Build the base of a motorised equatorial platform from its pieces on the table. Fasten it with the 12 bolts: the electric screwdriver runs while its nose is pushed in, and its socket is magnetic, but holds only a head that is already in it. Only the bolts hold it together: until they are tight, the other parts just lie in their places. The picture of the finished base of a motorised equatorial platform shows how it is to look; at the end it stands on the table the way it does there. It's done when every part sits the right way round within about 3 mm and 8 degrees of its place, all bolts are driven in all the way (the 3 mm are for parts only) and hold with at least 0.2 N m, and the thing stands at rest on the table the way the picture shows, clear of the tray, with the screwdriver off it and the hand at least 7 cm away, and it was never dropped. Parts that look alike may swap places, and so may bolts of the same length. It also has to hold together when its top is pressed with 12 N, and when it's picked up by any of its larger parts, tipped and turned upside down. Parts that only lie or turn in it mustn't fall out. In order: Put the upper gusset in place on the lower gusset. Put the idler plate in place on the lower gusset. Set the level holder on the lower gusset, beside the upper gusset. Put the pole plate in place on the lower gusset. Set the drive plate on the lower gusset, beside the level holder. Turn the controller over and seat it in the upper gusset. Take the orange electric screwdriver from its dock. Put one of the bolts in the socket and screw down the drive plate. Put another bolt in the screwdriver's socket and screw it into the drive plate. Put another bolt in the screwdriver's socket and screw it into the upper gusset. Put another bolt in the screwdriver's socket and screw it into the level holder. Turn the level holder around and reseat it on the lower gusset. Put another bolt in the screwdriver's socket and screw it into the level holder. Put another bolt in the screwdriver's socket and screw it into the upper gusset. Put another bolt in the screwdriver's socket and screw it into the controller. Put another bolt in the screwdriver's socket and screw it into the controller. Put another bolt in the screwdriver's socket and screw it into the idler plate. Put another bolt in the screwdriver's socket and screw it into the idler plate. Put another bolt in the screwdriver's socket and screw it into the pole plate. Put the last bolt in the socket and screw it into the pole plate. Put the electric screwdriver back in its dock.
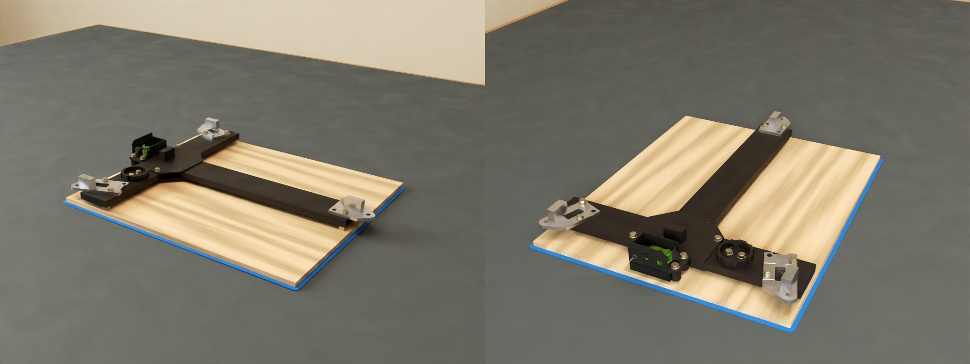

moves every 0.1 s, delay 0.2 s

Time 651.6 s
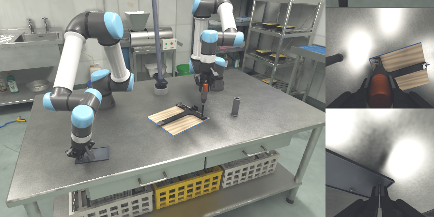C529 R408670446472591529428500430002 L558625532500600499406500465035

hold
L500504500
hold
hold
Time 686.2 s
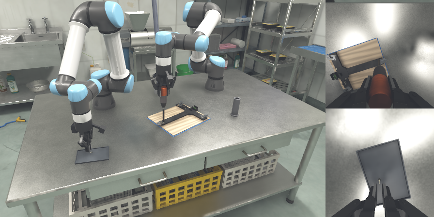C529 R414668458500600500493500400011 L502624517501600499406500465035

hold
R500501500500500500503 L500504500
R500500499500500500497
R500500500500500500496
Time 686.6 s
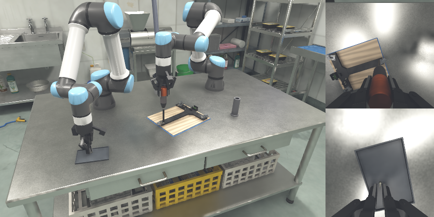C529 R414671458500600500494500400011 L501624517501600499406501465035

hold
R500500500500500500497
L501504500
hold
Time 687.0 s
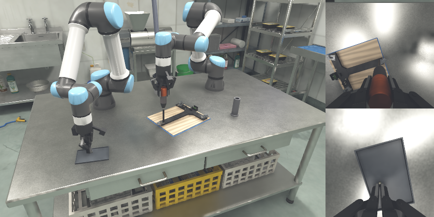C529 R414671458500600500494500400002 L501625517501600499406501465035

hold
hold
hold
L500504500
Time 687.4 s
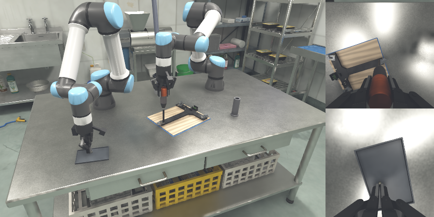C529 R414671458500600500494500400002 L502625517501600499406500465035

hold
hold
hold
L500504500
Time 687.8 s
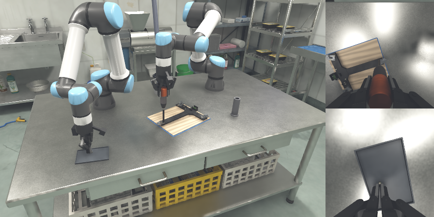C529 R414671458500600500494500400002 L502625517501600499406500465035

hold
hold
hold
L500504500
